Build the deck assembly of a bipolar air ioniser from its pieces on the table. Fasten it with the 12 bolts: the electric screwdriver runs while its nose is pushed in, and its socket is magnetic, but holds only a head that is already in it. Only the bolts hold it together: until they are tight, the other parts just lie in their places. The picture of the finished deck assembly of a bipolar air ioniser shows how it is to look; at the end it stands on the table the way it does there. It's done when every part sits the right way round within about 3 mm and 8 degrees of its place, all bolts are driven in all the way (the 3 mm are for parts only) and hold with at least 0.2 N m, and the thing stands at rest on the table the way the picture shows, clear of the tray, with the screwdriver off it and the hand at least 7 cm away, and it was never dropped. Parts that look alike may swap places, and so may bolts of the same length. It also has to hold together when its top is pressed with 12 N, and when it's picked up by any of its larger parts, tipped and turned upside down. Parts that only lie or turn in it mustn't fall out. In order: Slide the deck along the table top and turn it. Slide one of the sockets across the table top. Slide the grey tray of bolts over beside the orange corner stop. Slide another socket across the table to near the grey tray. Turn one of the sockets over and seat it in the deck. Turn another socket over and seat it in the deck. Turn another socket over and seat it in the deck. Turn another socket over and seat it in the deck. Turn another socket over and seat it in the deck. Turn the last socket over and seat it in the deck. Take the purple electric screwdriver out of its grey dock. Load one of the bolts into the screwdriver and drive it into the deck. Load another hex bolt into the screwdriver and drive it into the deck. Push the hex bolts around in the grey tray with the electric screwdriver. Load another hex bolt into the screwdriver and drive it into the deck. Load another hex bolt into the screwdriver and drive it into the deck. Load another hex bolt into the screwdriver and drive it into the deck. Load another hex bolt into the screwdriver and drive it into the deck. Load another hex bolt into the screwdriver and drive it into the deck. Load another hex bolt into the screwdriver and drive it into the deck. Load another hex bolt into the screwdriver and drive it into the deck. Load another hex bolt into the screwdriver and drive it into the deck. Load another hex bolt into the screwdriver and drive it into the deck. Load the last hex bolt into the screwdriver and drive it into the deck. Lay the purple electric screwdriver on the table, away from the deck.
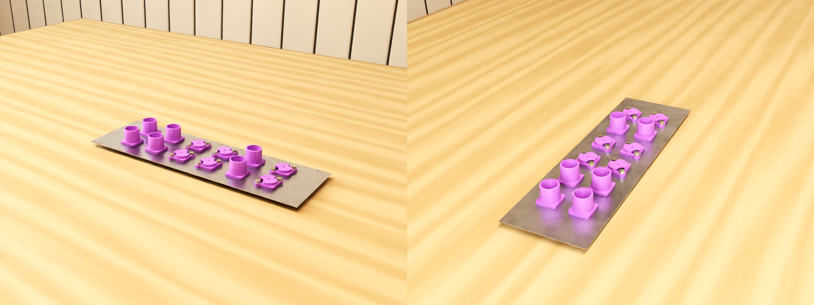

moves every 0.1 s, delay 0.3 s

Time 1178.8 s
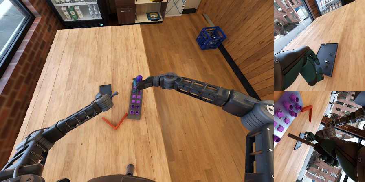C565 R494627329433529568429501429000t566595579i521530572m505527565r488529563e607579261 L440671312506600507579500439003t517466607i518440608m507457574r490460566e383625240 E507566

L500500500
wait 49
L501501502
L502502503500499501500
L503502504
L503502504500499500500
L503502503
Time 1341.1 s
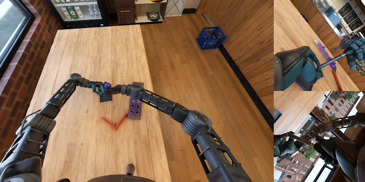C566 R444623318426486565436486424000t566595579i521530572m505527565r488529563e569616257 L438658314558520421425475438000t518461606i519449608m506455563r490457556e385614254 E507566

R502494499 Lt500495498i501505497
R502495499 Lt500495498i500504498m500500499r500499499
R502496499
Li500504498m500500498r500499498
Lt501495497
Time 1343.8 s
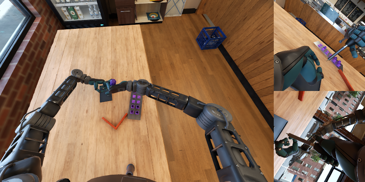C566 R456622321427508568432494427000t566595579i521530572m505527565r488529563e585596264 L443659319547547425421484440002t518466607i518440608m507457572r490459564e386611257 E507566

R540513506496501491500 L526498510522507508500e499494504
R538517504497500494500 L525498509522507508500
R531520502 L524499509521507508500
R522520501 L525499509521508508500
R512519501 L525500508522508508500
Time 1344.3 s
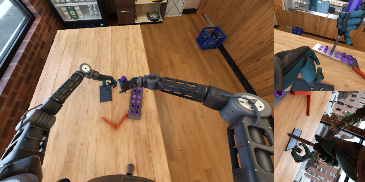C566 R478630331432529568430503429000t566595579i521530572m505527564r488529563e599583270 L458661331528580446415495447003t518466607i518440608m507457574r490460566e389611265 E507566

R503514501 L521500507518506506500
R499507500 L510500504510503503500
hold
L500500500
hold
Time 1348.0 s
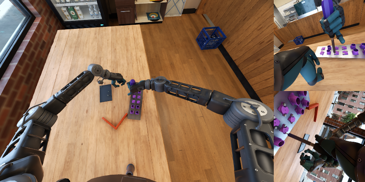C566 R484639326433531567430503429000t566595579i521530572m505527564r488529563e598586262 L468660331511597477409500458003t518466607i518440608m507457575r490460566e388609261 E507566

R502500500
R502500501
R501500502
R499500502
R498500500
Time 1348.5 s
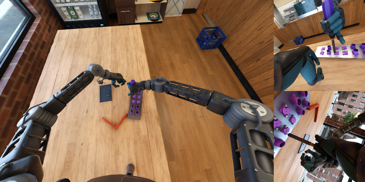C566 R485639326433531567430503429000t566595579i521530572m505527564r488529563e599586261 L468660331511597477409500458003t518466607i518440608m507457575r490460566e388609261 E507566

R497500499
R499500498
R501500498
R502500500
R501500501
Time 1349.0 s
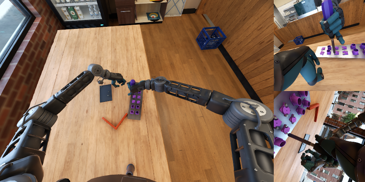C566 R484639326433531567430503429000t566595579i521530572m505527564r488529563e598586262 L468660331511597477409500458003t518466607i518440608m507457575r490460566e388609261 E507566

R500499502
R499499502
R499499501
R499499499
R500500499
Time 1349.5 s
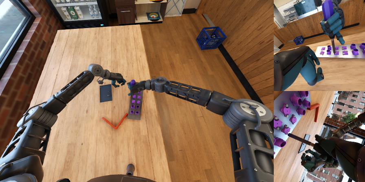C566 R484639326433531567430503429000t566595579i521530572m505527564r488529563e598587262 L468660331511597477409500458003t518466607i518440608m507457575r490460566e388609261 E507566

R501500500
R501500500
R501500500
hold
R500500500
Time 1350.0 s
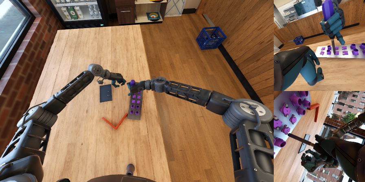C566 R484640326433531567430503429000t566595579i521530572m505527564r488529563e598587262 L468660331511597477409500458003t518466607i518440608m507457575r490460566e388609261 E507566

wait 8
R500500500
R500501500
R499501500
R499501500
hold
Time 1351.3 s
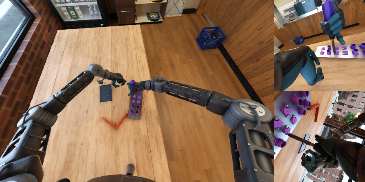C566 R484640326433531568430503429000t566595579i521530572m505527564r488529563e598587261 L468660331511597477409500458003t518466607i518440608m507457575r490460566e388609261 E507566

hold
R501500500
R502500501
R501499502
R500499502
R499500501
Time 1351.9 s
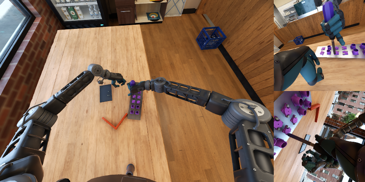C566 R484641326433531567430503429000t566595579i521530572m505527564r488529563e598587261 L468660331511597477409500458003t518466607i518440608m507457575r490460566e388609261 E507566

R498500500
R499500500
R500500499
R501500499
R501500500
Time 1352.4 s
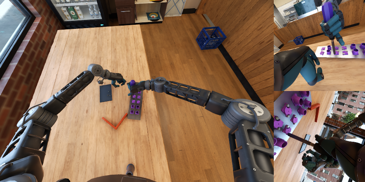C566 R484641326433531567430503429000t566595579i521530572m505527564r488529563e598587262 L468660331511597477409500458003t518466607i518440608m507457575r490460566e388609261 E507566

hold
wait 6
R499501500
hold
R500503500
R500504500
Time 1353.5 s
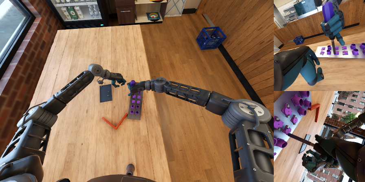C566 R484641326433531567430503429000t566595579i521530572m505527564r488529563e598587262 L468660331511597477409500458003t518466607i518440608m507457575r490460566e388609261 E507566

R500505500
R500505500
R500505500
hold
R500504499
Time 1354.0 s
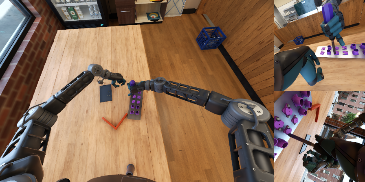C566 R486644332433532567430503429000t566595579i521530572m505527564r488529563e599589268 L470662337511597477409500458003t518466607i518440608m507457575r490460566e391611266 E507566

hold
R500504499r500503495
hold
R500504499
hold
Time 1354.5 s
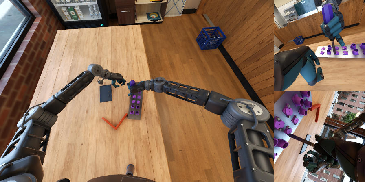C566 R486644332433532567430503429000t566595579i521530572m505527564r488529563e599589268 L470662337511597477409500458003t518466607i518440608m507457575r490460566e391611266 E507566

R500504499
hold
R500505499
hold
hold
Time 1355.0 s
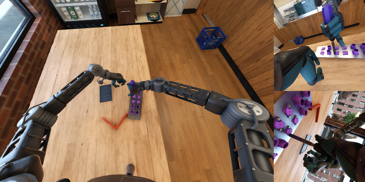C566 R486644332433532567430503429000t566595579i521530572m505527564r488529563e599589268 L470662337511597477409500458003t518466607i518440608m507457575r490460566e391611266 E507566

R500504500
hold
hold
R500504500
hold
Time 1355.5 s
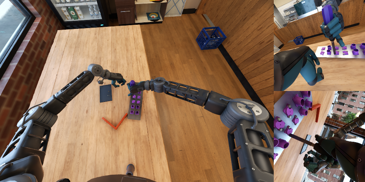C566 R486644332433532567430503429000t566595579i521530572m505527564r488529563e599590268 L470662337511597477409500458003t518466607i518440608m507457575r490460566e391611266 E507566

hold
R500505500
hold
hold
hold
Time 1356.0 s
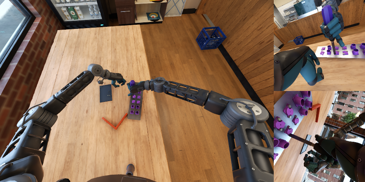C566 R486645332433533567430503429000t566595579i521530572m505527564r488529563e599590268 L470662337511597477409500458003t518466607i518440608m507457575r490460566e391611266 E507566

R500504499
hold
hold
hold
hold
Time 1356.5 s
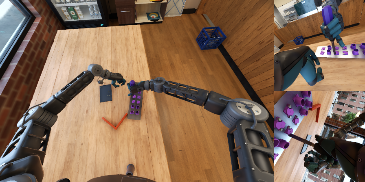C566 R486645332433533567430503429000t566595579i521530572m505527564r488529563e599590268 L470662337511597477409500458003t518466607i518440608m507457575r490460566e391611266 E507566

hold
hold
hold
hold
hold
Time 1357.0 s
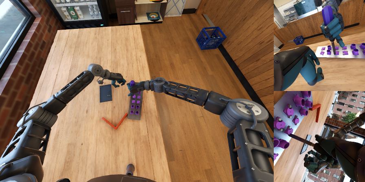C566 R486645332433532567430503429000t566595579i521530572m505527564r488529563e599590268 L470662337511597477409500458003t518466607i518440608m507457575r490460566e391611266 E507566

hold
hold
R500502500
R500500499
R501499499
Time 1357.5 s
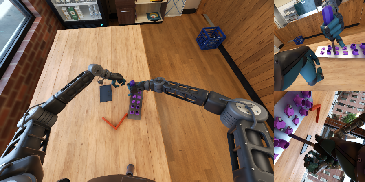C566 R486645332433532567430503428000t566595579i521530572m505527565r488529563e599590268 L470662337511597477409500458003t518466607i518440608m507457575r490460566e390611266 E507566

R501499499
hold
R500500500501501501500
Re500501500
hold
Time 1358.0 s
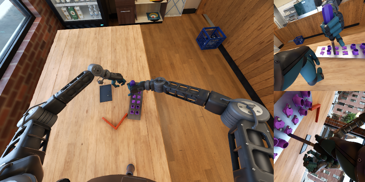C566 R486644332433532567430503429000t566595579i521530572m505527565r488529563e599590268 L470662337511597477409500458003t518466607i518440608m507457575r490460566e391611266 E507566

hold
hold
hold
hold
hold
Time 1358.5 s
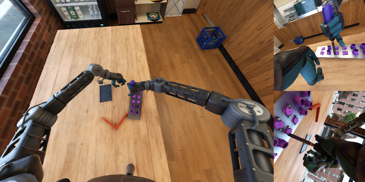C566 R484642326433531568429503429000t566595579i521530572m505527565r488529563e597587262 L468660331511597477409500458003t518466607i518440608m507457575r490460566e388609261 E507566

hold
hold
hold
hold
hold
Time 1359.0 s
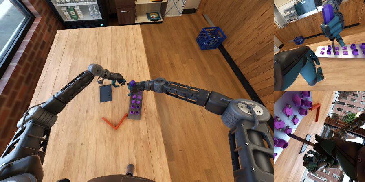C566 R484642326434531568429503429000t566595579i521530572m505527565r488529563e597587262 L468660331511597477409500458003t518466607i518440608m507457575r490460566e388609261 E507566

hold
L499500500t500505500i499496500
L490500502501502501500t500507500i499493500
R500500500 L479499503502504502500t500504500i499496500
L472498504503505503500t499510500i499490499
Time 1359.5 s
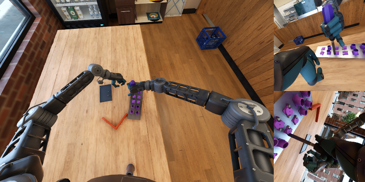C566 R484642326434531568429503429000t566595579i521530572m505527565r488529563e597587262 L468660331511597477409500458005t517467607i518439608m507457575r490460566e388609261 E507566

R500499500 L471499504503506503500t499505500i499496499
R501500504496500501500 L471499504503506503500t498512504i498486505
R501501509491500502500 L470499504503506503500t499505501i499496500
R501502513487500502500 L466499505504507504500t499510506i499488509
R501503515485500502500 L462500506505508504500t499506506i499492510
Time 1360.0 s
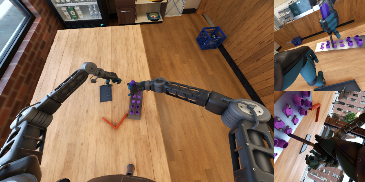C566 R484642327433532567429501429000t566595579i521530572m505527565r488529563e597587262 L454659333505598481406498467022t516479608i516426609m507457575r490460566e384606259 E507566

R502504516484500502500 L456502506505509505500t500509510i500489512e489489497
R502505516484500502500 L451504507505510505500t500507509i500496505
R502503513487500501500 L449506508505510505500t501510508i501495504
R502499509490500500500 L451508507505510505500t501507505i500495503
R502495505494500500500 L457509507505509505500t502504502i500496502
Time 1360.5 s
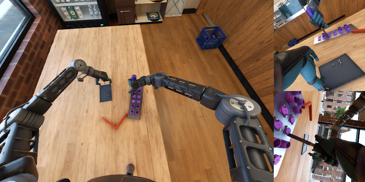C566 R485645334432546557430480432000t566595579i521530572m505527565r488529563e589586266 L431660336494599490402493482044t515493620i515411623m507457575r490460566e378602257 E507566

R502491502498500500500 L466508506504507504500t502502500
R503485499503500499500 L480505504503504503500t499502500
R502478497508500498500 Lt498501500
R499476492511500498500
R498477487513500498500e518485494 Lt499500500
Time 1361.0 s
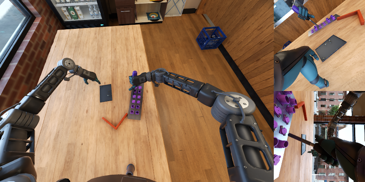C566 R486641336431549553430475433000t566595579i521530572m505527565r488529563e588584268 L410664340487599499401487495054t517500624i515406626m507457575r490460566e377600256 E507566

R497481483514500498500
R496483481514499497500
R496486481513499498500 L500501500
R497486485512500498500
R498492491507500499500
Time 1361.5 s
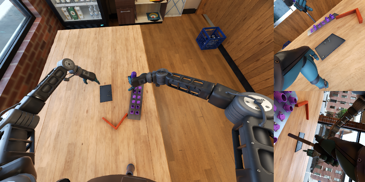C566 R485630328433536565430497429000t566595579i521530572m505527565r488529563e597579264 L410665340486599500401486495055t515501624i515406626m507457575r490460566e377600256 E507566

hold
hold
hold
hold
hold
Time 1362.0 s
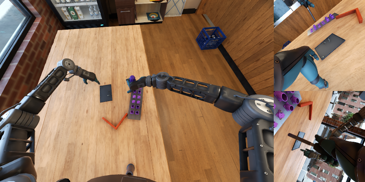C566 R484627325433530568430504429000t566595579i521530572m505527565r488529563e601578262 L410665340486599500401486495055t515501624i515406626m507457575r490460566e377600256 E507566

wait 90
L500500499
L500502497
L500503495
L500502495
L500502495
L500502496
L500503496
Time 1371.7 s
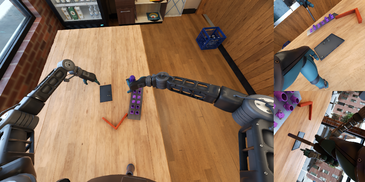C566 R484627325433530568430504429000t566595579i521530572m505527565r488529563e601578262 L410666338486599500401486495055t515501624i515406626m507457575r490460566e376600255 E507566

L500504496
L500504497
L500505499
L500504500
L500503500
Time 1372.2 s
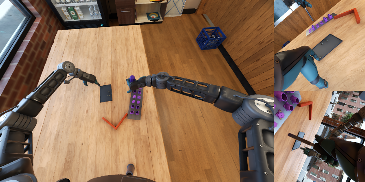C566 R484627325433530568430504429000t566595579i521530572m505527565r488529563e601578262 L410667336486599500401486495055t515501624i515406626m507457575r490460566e375600253 E507566

L500502500
hold
L500501501
L500502501
L500502500
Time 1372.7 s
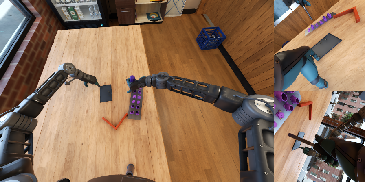C566 R484627325433530568430504429000t566595579i521530572m505527565r488529563e601578262 L410669336486599500401486495055t515501624i515406626m507457575r490460566e375601253 E507566

L500500500
hold
Li500500499
hold
hold
hold
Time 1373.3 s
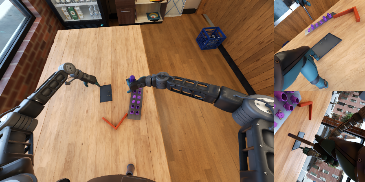C566 R484627325433530568430504429000t566595579i521530572m505527565r488529563e601578262 L410669336486599500401486495055t515501624i515406626m507457575r490460566e375601253 E507566

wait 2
L501499499i500500501
L502499498499500500500
L503500497
L504501498
L504501498
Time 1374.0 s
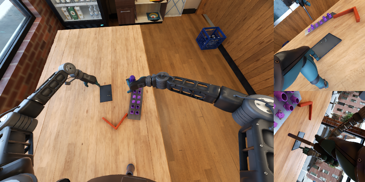C566 R484627325433530568430504429000t566595579i521530572m505527565r488529563e601578262 L411669335486599499401486495055t515501624i515405625m507457575r490460566e375601253 E507566

L505502497
L505502498
L505501499
L504500500
hold
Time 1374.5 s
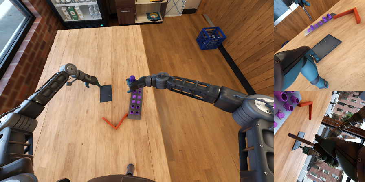C566 R484627325433530568430504429000t566595579i521530572m505527565r488529563e601578262 L413670334486599499401486495055t515501624i515406626m507457575r490460566e375601252 E507566

hold
hold
hold
hold
Lt500498500
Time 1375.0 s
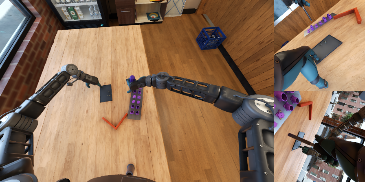C566 R484627325433530568430504429000t566595579i521530572m505527565r488529563e601578262 L414670334486599499401486495055t515501624i515406626m507457575r490460566e375602252 E507566

L500495500t500493498i500508494
L501486501t500489491i500511490
L502483502500499499500t501487483i501513483
L503489503499497498500t500491485i501510487
L504495503499496498500t500490491i501510493
L505498503499496499500t501490497i501510499
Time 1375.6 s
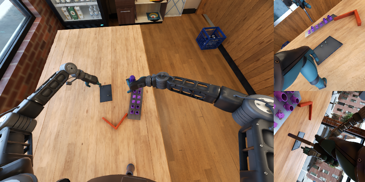C566 R484627325433530568430504429000t566595579i521530572m505527565r488529563e601578262 L415665334487599499401487495035t516488615i515419614m507457575r490460566e374600252 E507566

L506499503499496499500t502488499i502512500
L505499504499496498500i501511500
L506499504499496498500t501495500i501505500
L507501504499496498500t500496500i500503500
L509505505499494497500t499499500
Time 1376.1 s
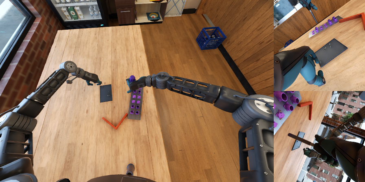C566 R484627325433530568430504429000t566595579i521530572m505527565r488529563e601578262 L417664336490599496401489487011t517472606i518437608m507457575r490460566e375601253 E507566

L511509507499492497500t500500498i501507497m500500498r500500499
L513512508498490496500t501493496i503512494m500500497r500500497
L515515508497490496500t502488494i503513492m500500497
L511512506498493497500t501490496i501507496m500500497r500500497
L505506503500497498500t499503503i497490506m500500503r500500503
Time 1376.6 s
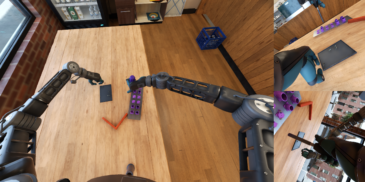C566 R484627325433530568430504429000t566595579i521530572m505527565r488529563e601578262 L423667339496600492403494475002t518468605i520445605m507457573r490460565e378604255 E507566

Lt499504503
Lt499504503
hold
Lt500501501i500499500
hold
